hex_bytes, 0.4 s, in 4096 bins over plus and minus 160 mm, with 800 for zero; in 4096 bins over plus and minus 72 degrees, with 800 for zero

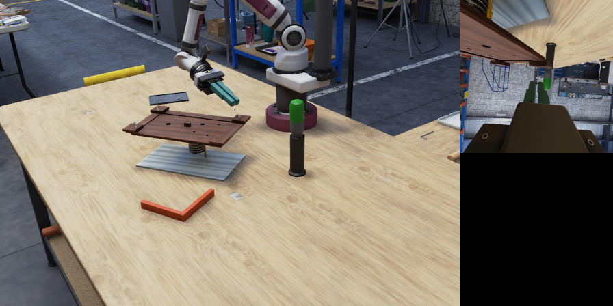R -20 497 1309, 57 31 -76, 80 2 60, 6. Camera 667, -3 45 89, 100 6 0

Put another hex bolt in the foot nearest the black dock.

86582E8677E07E9827FFF
